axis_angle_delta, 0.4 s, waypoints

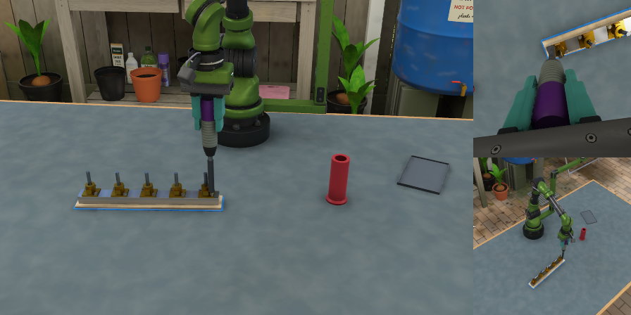R 359 -21 206, 0 0 -100, -7 -100 0, 31. Camera 1293 145 668, -86 -10 -50, -11 99 -1

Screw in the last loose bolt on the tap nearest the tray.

position: -0.2 0.0 -0.6; rotation: 0.50 0.28 0.82 0.5; gripper: 0.0
